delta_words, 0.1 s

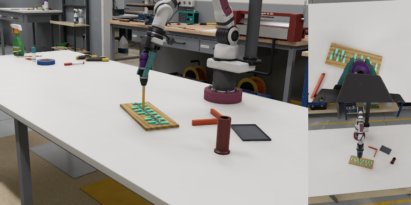R -37 286 1400, -30 94 -17, -53 -1 85, 32. Camera 1213, 1 27 96, 100 -2 0

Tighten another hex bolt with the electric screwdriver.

R right 1 up 1 tipright 1 close 6
